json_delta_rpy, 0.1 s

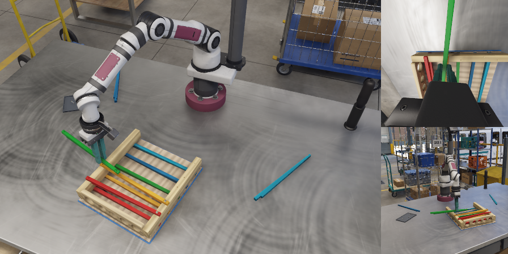R 499 -183 868, 7 -2 -100, -95 29 -7, 10. Camera 1027 354 1741, -63 -26 -73, -36 93 -2

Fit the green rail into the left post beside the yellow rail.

{"arm": {"position": {"x": -0.3, "y": 22.7, "z": 1.6}, "rotation": {"roll": 0.0, "pitch": 0.5, "yaw": 1.1}, "grip": 0.00}}
